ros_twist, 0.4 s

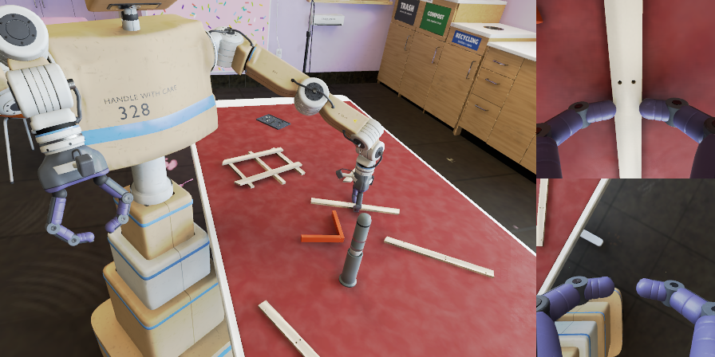R 401 -292 349, 42 -1 -91, -6 -100 -2, 18, tips 0 -18 130, 0 17 131. L 434 520 2, -1 -1 -100, -59 80 0, 19, tips 0 20 130, 0 -16 130. Base. Camera 864 -426 758, -55 62 -56, 72 69 6

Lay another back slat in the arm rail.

right_twist: {linear: {x: 0.000, y: 0.001, z: 0.000}, angular: {x: 0.00, y: 0.00, z: 0.00}}
right_gripper: {position: 0.018}
right_thumb: {thumb_x: 0.000, thumb_y: 0.000, thumb_z: 0.000}
right_index: {index_x: 0.000, index_y: 0.000, index_z: 0.000}
left_twist: {linear: {x: -0.004, y: -0.001, z: 0.111}, angular: {x: 0.00, y: 0.00, z: 0.00}}
left_gripper: {position: 0.004}
left_thumb: {thumb_x: 0.000, thumb_y: -0.004, thumb_z: -0.001}
left_index: {index_x: 0.000, index_y: 0.006, index_z: -0.002}
cmd_vel: {linear: {x: 0.000, y: 0.000}, angular: {z: 0.000}}
